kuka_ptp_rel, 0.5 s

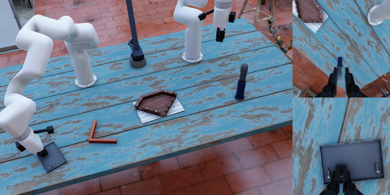R joints -12 39 -24 98 29 61 -154, 539 -585 31, -6 25 -97, 97 24 0, 6. L joints 54 -40 -37 125 -23 89 73, 390 328 338, 0 0 -100, -76 65 0, 17. Camera 1536 -289 1113, -73 15 -67, 27 96 -7

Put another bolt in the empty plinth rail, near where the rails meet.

R: PTP_REL {A1 1.90, A2 -4.50, A3 -1.13, A4 5.21, A5 0.36, A6 -1.36, A7 4.01}
R: GRIP(0.2)
